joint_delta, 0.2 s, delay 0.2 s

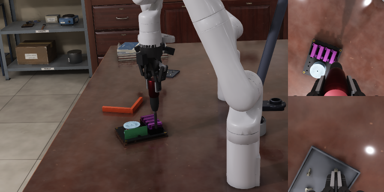R joints -26 49 34 97 -36 45 88, 399 -691 788, 0 0 -100, 19 -98 0, 2. L joints 18 24 -39 103 17 59 -109, 336 36 963, 0 -1 -100, -71 70 0, 38. Camera 175 1571 1524, 12 -92 -36, -99 -10 -7

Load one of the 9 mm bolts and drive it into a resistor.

R504489505499509511494498 L499505502513503482498490
